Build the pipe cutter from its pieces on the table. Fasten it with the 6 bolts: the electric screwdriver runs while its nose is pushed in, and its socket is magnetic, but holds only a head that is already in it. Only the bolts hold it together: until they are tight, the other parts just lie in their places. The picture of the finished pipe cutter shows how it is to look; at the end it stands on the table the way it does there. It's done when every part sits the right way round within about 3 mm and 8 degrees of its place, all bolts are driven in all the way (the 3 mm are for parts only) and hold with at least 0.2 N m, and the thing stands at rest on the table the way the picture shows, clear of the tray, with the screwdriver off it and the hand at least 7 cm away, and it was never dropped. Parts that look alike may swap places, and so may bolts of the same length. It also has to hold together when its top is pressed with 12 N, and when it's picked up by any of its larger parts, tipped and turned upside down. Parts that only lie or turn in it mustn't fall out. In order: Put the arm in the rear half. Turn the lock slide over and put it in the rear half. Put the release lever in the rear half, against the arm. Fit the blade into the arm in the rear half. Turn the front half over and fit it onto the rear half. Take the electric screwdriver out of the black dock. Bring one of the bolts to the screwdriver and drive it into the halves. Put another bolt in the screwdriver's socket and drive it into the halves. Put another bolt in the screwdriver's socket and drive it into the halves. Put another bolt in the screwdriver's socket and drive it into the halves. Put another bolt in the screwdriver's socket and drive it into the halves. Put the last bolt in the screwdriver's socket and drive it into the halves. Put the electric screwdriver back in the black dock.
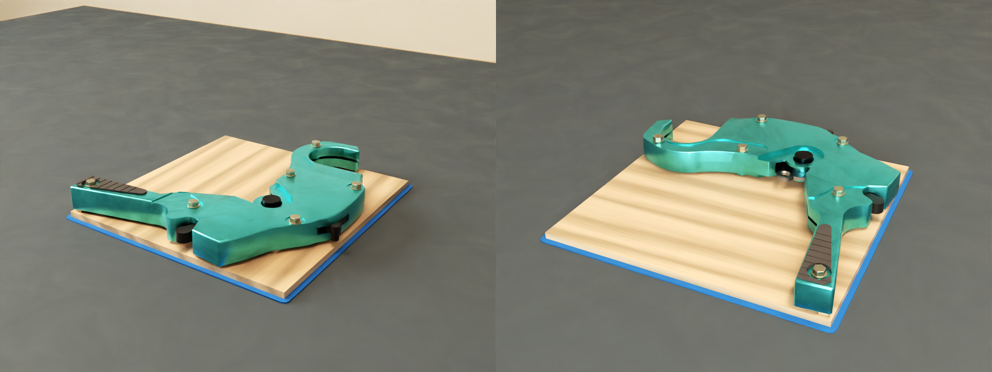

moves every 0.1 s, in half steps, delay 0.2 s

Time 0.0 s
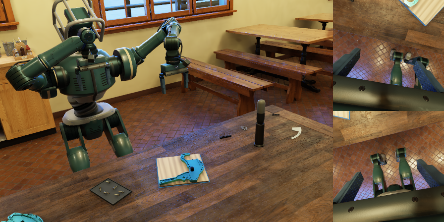C523 R414596554500600500414500450110e353571524 L500615580501600500414501450110e500553655

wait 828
R500494500 L500494500
R500482500e500482500 L500482500e500482500
R500466500e500464500 L500466500e500464500
R500452500e500450498 L500452500e502448500
R500444500e500442498 L500444500e500442500
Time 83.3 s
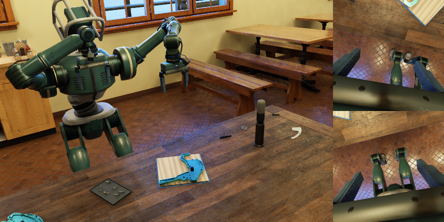C523 R414592554500600500414500450110e353568524 L500611580501600500414501450110e500550655

R500438500e500436498 L500436500e502434500
R500436502e500434496 L500436500e504432500
R500436500e501434494 L500438500e508430499
R500444500e501440492 L500444500e512434499
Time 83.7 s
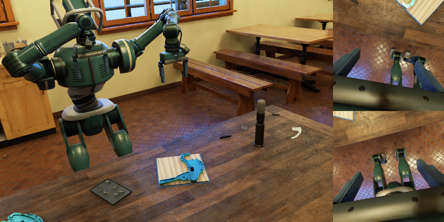C523 R414577554500600500414500450110e352555525 L500596580501600500414501450110e498537655

R500454500e503450490 L500454500e514442500
R500468500e503462488 L500468500e516456500
R500484500e503478490 L500484500e516472500
hold
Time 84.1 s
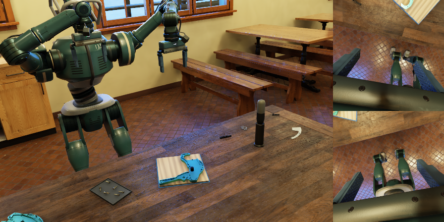C523 R414569554500600500414500450110e352545525 L500588580501600500414501450110e498527655

hold
hold
hold
hold
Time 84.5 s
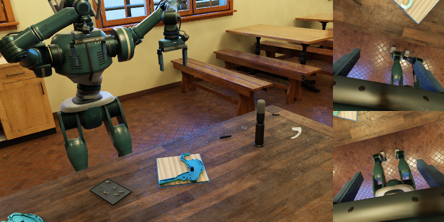C523 R414569554500600500414500450110e352544524 L500588580501600500414501450110e500526655

R500498500 L500498500
B506502500
B518505500
B532509500
B544512500
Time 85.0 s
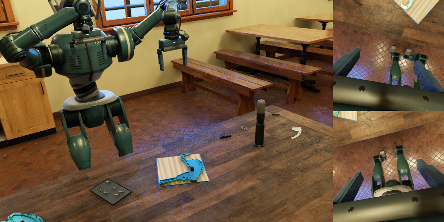C523 R415568554501600500414500450110e355544522 L500587579501600500414501450110e502526653

B553514500
B559516499
B560517499
B558516500
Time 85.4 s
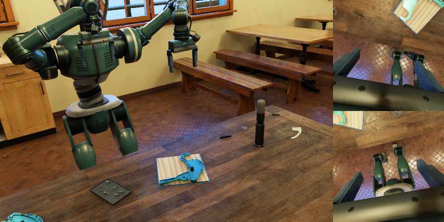C523 R432568537500600500414500450110e370544507 L517587563501600500414501450110e517526637

B553514500
B545512500
B532509500
B518505500
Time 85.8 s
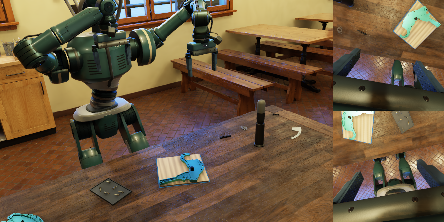C523 R449569520500600500414500450110e387544490 L535588546500600501414501450110e534526620

hold
hold
hold
hold
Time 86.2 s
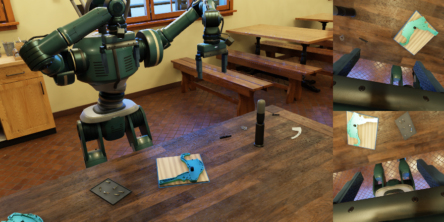C523 R452569517500600500414500450110e390544487 L538588542500600501414501450110e538526617

hold
hold
hold
hold
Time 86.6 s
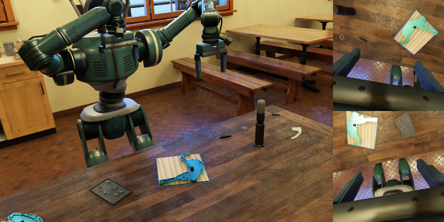C523 R452568517500600500414500450110e390544487 L537587543501600500414501450110e537526617

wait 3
L500502502
L507510509
L519520520500502500500
L531536537
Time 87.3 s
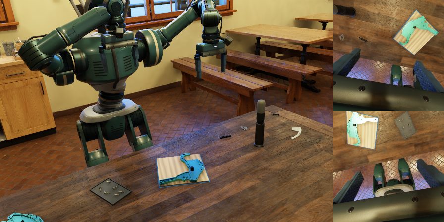C523 R452569517500600500414500450110e390544487 L538588543501600500414501450110e538526618

L540548552500504500500
L546556561500504500500
L548558563500504500500
L545560559500504500500
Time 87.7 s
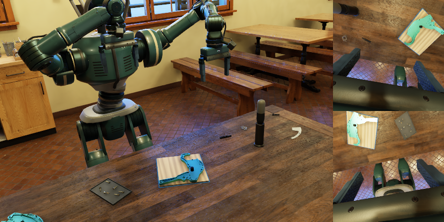C523 R452569517500600500414500450110e390544487 L545596552500600500412500452110e542534628

L545562557502506500496
L545560557
L545558557500504498495
L543560555500504498500
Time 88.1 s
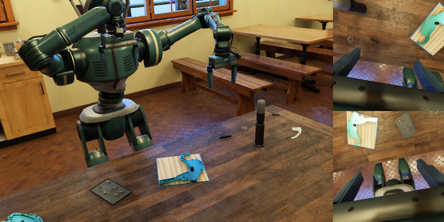C523 R452569517500600500414500450110e390544487 L555610566500600501411500455106e544547639

L543564555502504500495
L542568551502504500500
L542570551500504500490
L540570550500504500500e482608532
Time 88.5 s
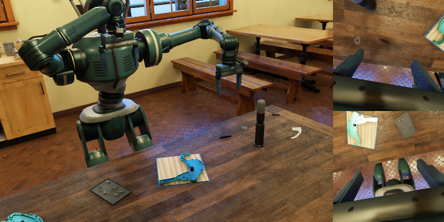C523 R452568517500600500414500450110e390544487 L563622576500600500409500458096e544565649

L538572550500504500489
L538572550502504498500e477562523
L540574548502504498489
L542574549
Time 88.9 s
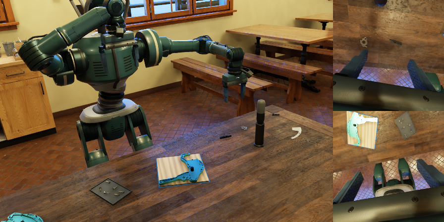C523 R452568517500600500414500450110e390544487 L571637587500600500408500461076e539585655

L540576550500502500488
L538576548500504500500
L538578546500504498491
L537572540500504498500
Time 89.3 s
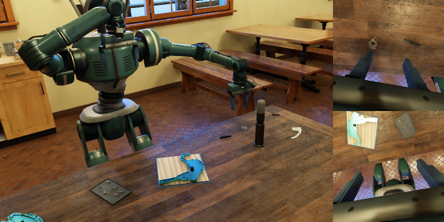C523 R452569517500600500414500450110e390544487 L580655599499600501407500463055e536591657

L532566534
L519552522
L505538507
L500520498
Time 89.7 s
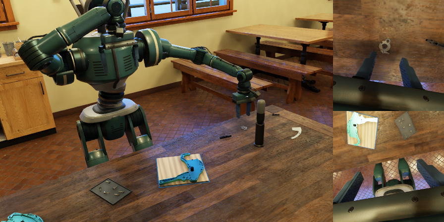C523 R452569517500600500414500450110e390544487 L587669606500600501406500465048e535596656

L500506498
hold
hold
L500500500
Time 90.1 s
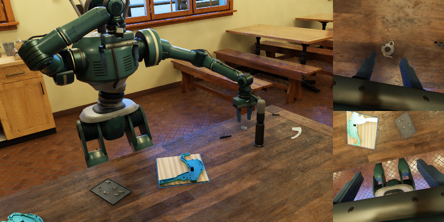C523 R452568517500600500414500450110e390544487 L587672606500600501406500465048e535597656

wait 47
L500506500500500500496
L500522502
L502538502498500500496
L506548501
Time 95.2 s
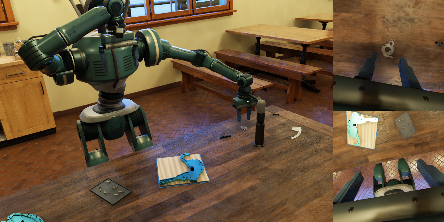C523 R452568517500600500414500450110e390544487 L587674606500600501406500465044e534598655

L504548502
L502536500500500498500
L500522500
L500510502
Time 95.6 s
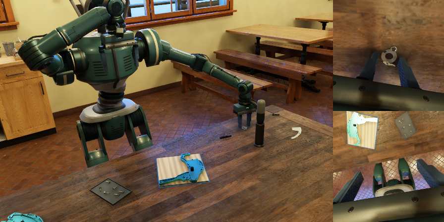C523 R452569517500600500414500450110e390544487 L587683606500600500406500465040e533604652

hold
hold
hold
L498506502500500500460
hold
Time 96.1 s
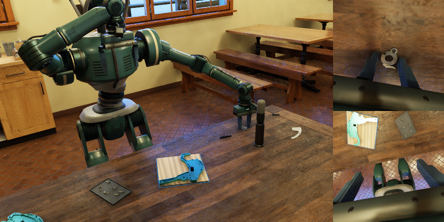C523 R452569517500600500414500450110e390544487 L587683606500600499406500465040e533604652

hold
hold
hold
hold
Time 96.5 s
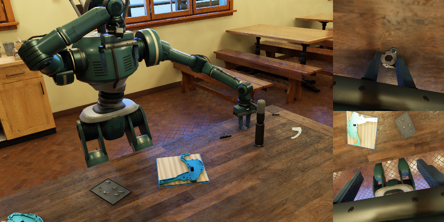C523 R452568517500600500414500450110e390544487 L587683606500600499406500465031e533604652

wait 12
L500496502
L498478502
L493454493500506500500
L479436474500516500500
L464440452502528500500e515460508
L448458436500540500500
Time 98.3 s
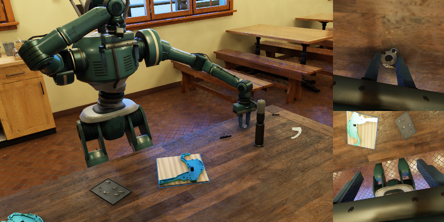C523 R452568517500600500414500450110e390544487 L585675604501600499405501470031e534599655

L441472425500548502500
L438478419500550502500
L438480419500550500500
L438484419500548500500
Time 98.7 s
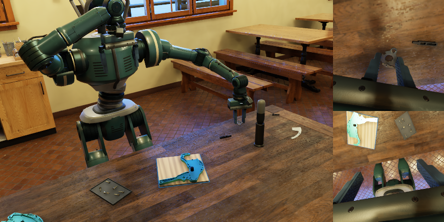C523 R452568517500600500414500450110e390544487 L576668591500600500400500498031e537597652

L438486421500548500500
L436484423500550500500
L434484423500550500500
L432488420498550500500
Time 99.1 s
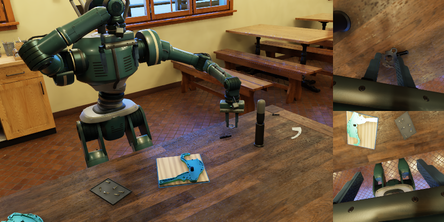C523 R452568517500600500414500450110e390544487 L563665574501600500406501533031e538604643

L432494418498548500500
L433496415500550500500
L436500417500550500500
L438508421500550502500
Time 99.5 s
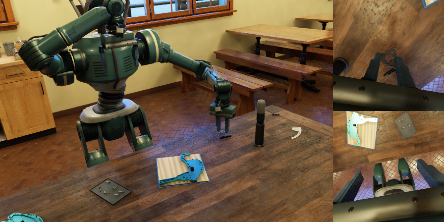C523 R452568517500600500414500450110e390544487 L547663554501600500427501568031e538612629

L438512423500550500500
L441510425500548500500
L439508425500548500500
L436506423498550500500
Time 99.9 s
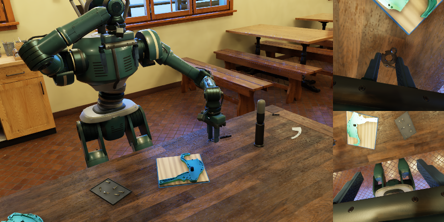C523 R452568517500600500414500450110e390544487 L536664539501600500453500588031e535617612

L434506423498550500500
L436508423500548500500
L441516427500546500500
L450526436498540500500
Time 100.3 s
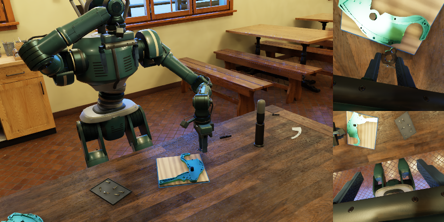C523 R452568517500600500414500450110e390544487 L521666520500600500492500600031e530619595

L464534456498528500500
L483536478
L497528494500504500500
L500514502
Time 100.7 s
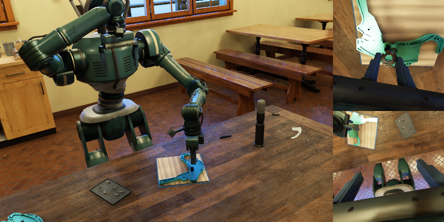C523 R452568517500600500414500450110e390544487 L513672511500600500513500599031e525620585

hold
L500500500
hold
hold
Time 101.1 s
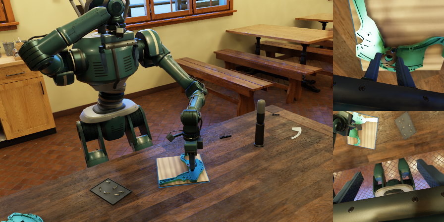C523 R452568517500600500414500450110e390544487 L513674510500600500513500599031e524620585

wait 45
L500502502496500500500
L498504504494500501500
L499508506490498501500
L498508504488498501500
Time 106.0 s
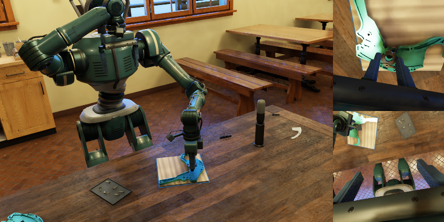C523 R452568517500600500414500450110e390544487 L513675511500600497513503599031e525621587

L500508504492500501500
L500510502496500500500
hold
L500504500
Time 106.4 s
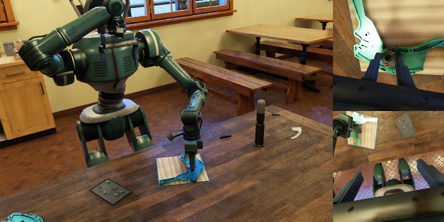C523 R452568517500600500414500450110e390544487 L513676512500600492513508599031e526622591

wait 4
L500504498
hold
L500504496
L499504494
L499506492
L499506490
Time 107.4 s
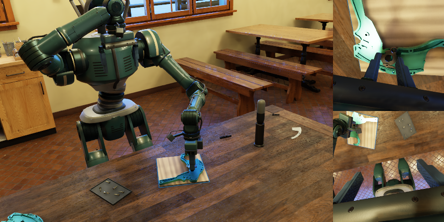C523 R452568517500600500414500450110e390544487 L513676512499600492513508599031e525622590

L499506490
L499506490
L499506490
hold
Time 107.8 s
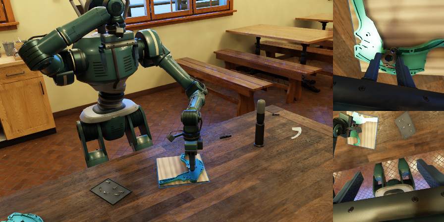C523 R452568517500600500414500450110e390544487 L513676511500600492513508599031e525622589

hold
L500502498502500500500
L500502500506500501500
L500502500508500501500
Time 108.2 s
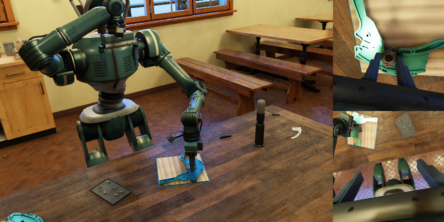C523 R452568517500600500414500450110e390544487 L513677511500600494513506599031e525622589

L500502500506500501500
hold
hold
hold
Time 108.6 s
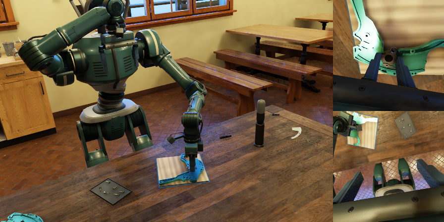C523 R452568517500600500414500450110e390544487 L513678511499600498512502599031e524621587

L500500500
hold
L500500500502500500500
L500502500504500500500
L500502502504500500500
L500506502
L500508502
L500512502
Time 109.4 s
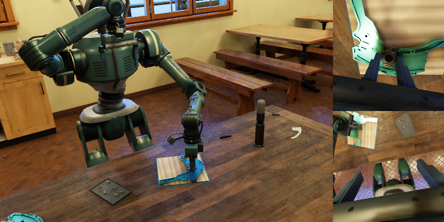C523 R452568517500600500414500450110e390544487 L513678511499600500512500599031e524621586

L500512500
hold
hold
hold
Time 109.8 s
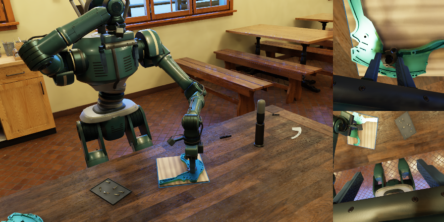C523 R452568517500600500414500450110e390544487 L513680511499600500512500599031e523622586

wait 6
L500500502500500500514
L500500502500500500504
hold
hold
L500500498
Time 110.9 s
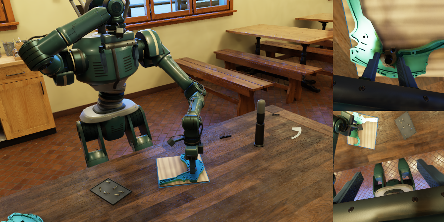C523 R452568517500600500414500450110e390544487 L513680511499600500512500599035e523622586

L500492498
L502482498
L502466498
L500456498
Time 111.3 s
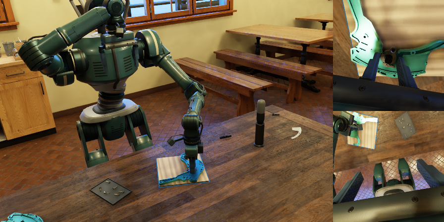C523 R452568517500600500414500450110e390544487 L513678511499600500513500599035e524621586

L498458500
L498470500
L498484500
hold
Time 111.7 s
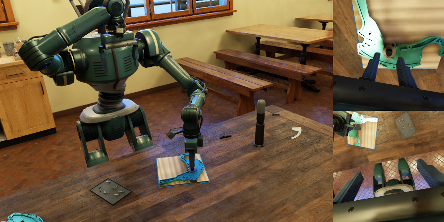C523 R452568517500600500414500450110e390544487 L513670511499600500512500599035e525619585

hold
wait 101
L502500502
L510498513
L521492528500496500500
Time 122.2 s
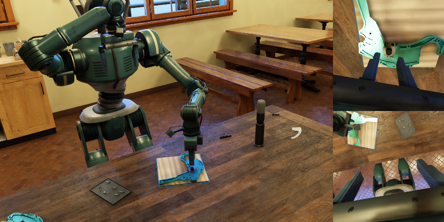C523 R452568517500600500414500450110e390544487 L513669511499600500512500599035e526619585

L536484548502492500500
L548478563502490500500
L555478570500490500500
L559482573500490500500
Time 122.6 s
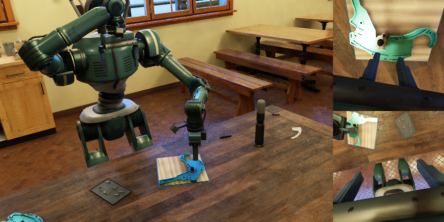C523 R452569517500600500414500450110e390544487 L521666522499600500507500600035e531618594

L557484576500488500500
L556486578502488500503
L553490576502490500500
L553492576500490500495
